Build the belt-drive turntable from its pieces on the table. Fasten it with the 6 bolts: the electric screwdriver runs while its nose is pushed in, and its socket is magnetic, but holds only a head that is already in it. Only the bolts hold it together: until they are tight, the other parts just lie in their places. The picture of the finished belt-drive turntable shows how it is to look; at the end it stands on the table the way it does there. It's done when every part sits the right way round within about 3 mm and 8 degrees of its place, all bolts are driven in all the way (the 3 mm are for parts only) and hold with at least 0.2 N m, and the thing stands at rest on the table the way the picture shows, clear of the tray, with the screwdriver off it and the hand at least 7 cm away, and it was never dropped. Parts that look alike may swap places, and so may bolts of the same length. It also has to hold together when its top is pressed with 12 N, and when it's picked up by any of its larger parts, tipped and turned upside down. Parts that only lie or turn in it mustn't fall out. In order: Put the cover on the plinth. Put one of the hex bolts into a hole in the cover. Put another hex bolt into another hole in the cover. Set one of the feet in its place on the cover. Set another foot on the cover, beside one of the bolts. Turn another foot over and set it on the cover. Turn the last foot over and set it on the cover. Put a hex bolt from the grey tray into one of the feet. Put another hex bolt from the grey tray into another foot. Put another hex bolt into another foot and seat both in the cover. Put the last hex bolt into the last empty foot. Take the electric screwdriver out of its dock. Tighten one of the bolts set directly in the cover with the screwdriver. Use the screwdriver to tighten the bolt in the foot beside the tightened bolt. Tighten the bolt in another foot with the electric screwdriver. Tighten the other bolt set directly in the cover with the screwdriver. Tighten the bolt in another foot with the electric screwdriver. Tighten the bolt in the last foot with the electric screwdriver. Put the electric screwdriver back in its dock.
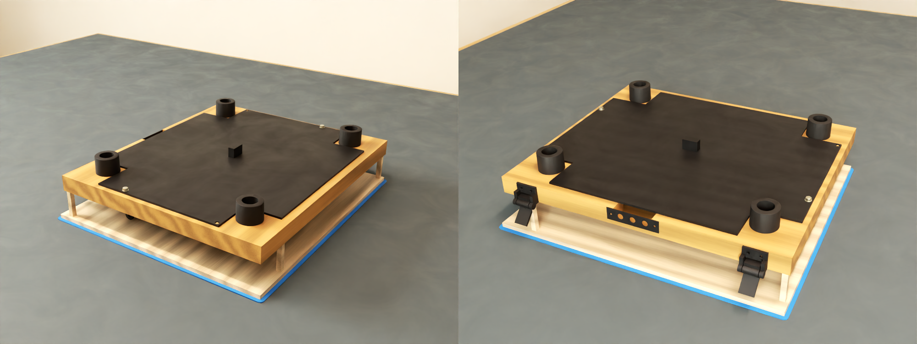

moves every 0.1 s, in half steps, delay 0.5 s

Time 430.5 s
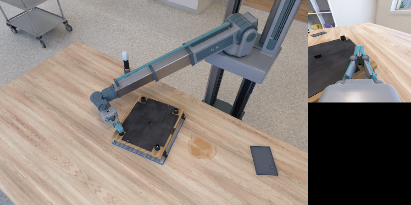C549 R452736414559502419419503441000e441727469

hold
hold
R500502500
hold
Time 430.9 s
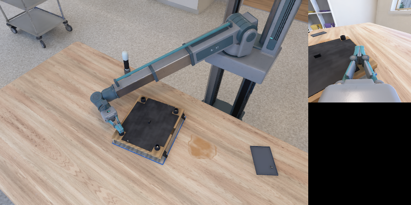C549 R452737414559502419419503441000e441727469

hold
hold
hold
hold
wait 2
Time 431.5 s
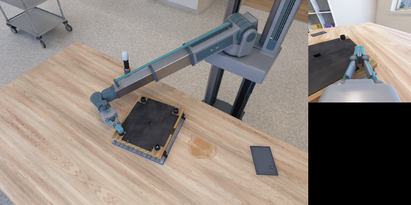C549 R452737414559502419419503441000e441728469

hold
hold
R500502500
hold
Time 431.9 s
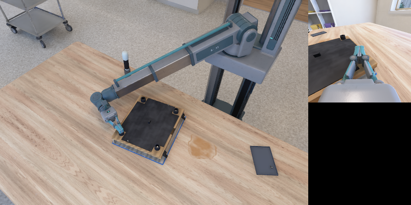C549 R452737414559502419419503441000e441728469

hold
hold
R499502503
hold
hold
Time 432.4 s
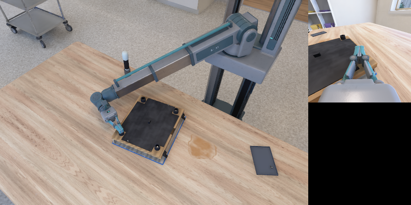C549 R452737414559502419419503441000e441728469

R497502503
hold
hold
hold
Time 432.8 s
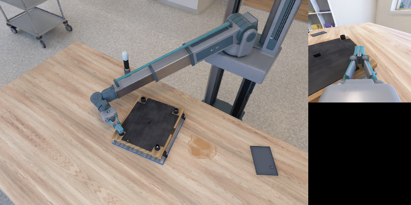C549 R452737414559502419419503441000e441728469

hold
hold
hold
hold
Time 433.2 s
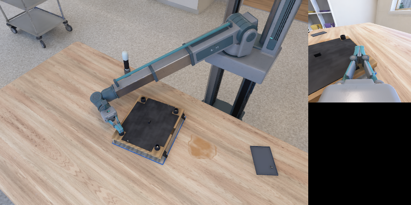C549 R452737414559502419419503441000e441728470

hold
R500500500500500500524
R500494500
R500486500
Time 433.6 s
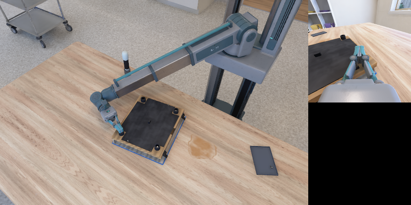C549 R451737414559502419419503441000e441728470

R500482500
R500484500
hold
hold
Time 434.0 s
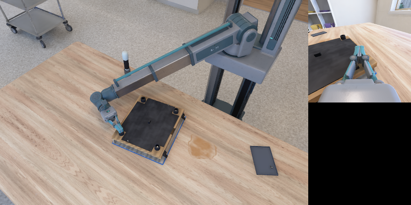C549 R451737414559502419419503441001e441728470

R500498500
hold
hold
hold
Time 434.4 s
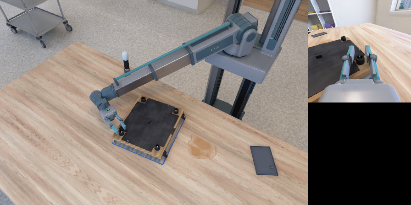C549 R451735414559502419419503441030e441726470

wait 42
R500500500503500501510
R498500501509500507500
R499502503516500514500
R499502503519498518500
R501506502519498518500
R500516500514500514500
R501526502
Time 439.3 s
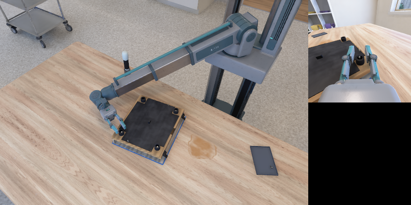C549 R451734414559502419419503441030e441725470

R500532500
R497530499500500500500
R497520499
hold
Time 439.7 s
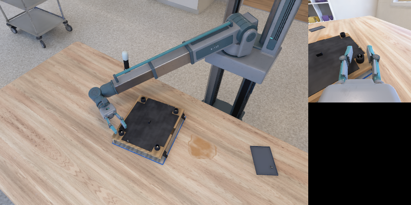C549 R451735415559516421420501441040e441719469

hold
hold
hold
hold
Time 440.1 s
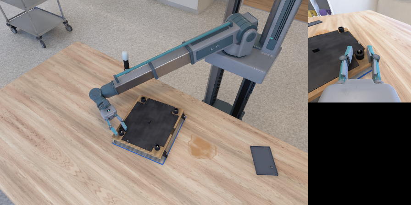C549 R451740415558520421419500441040e441721469

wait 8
R500500500500500500460
hold
hold
hold
hold
hold
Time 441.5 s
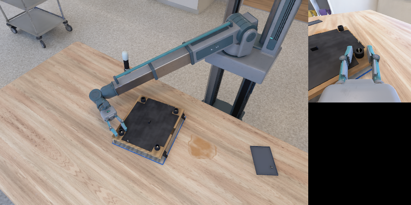C549 R451741415558519421419500441040e441722469

hold
hold
hold
hold
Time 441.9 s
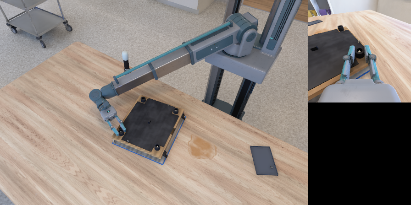C549 R451741415558519421419500441026e441722469

hold
hold
hold
hold
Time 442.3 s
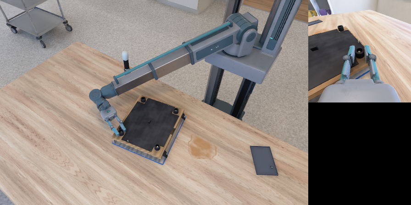C549 R451741415558519421419500441026e441722469

hold
hold
hold
hold
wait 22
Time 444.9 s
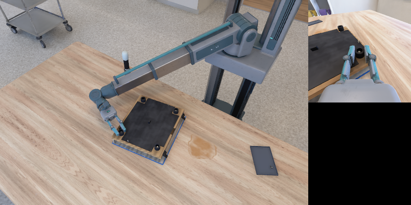C549 R451741415558519421419500441026e441722469

hold
hold
hold
hold
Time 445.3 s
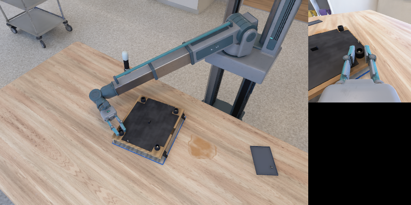C549 R451741415558519421419500441026e441722469

hold
hold
hold
R501484502501500502500
R503462503504500505500
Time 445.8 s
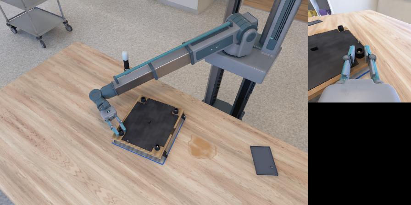C549 R451741415558519421419500441026e441722469

R532448499508496510500
R569448490512492515500
R605460483518490519500
R623472481520488520500
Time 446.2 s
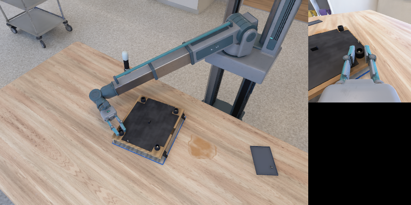C549 R451741415558519421419500441026e441722469

R629480479522486520500
R627486475519484518500
R625492474517484517500
R625498476514484516500
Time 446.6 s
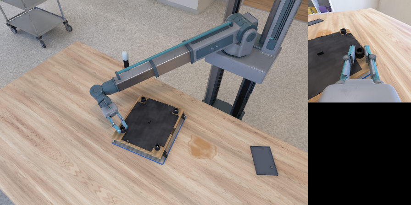C549 R456734414559526423421499439026e446712468

R626500478514484514500
R626502478514482514500
R628502477514480516500
R628502477513480519500
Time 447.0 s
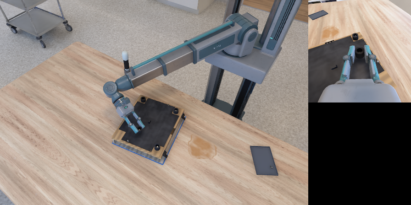C549 R477730411560542432426497433026e466700461

R628500477514480521500
R627500475512478521500
R626498478512478521500
R625500480512476521500
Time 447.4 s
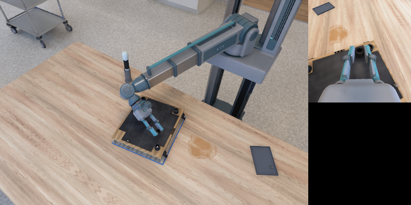C549 R499729407562553442433497426026e486695454

R623498481510476522500
R622498479508474523500
R622500479508474523500
R622502479506472523500
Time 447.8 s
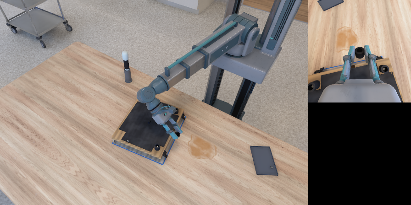C549 R521730402561565455443496418026e506689445

R625502476506472523500
R626502473504470524500
R630504472504470522500
R631506474502470523500
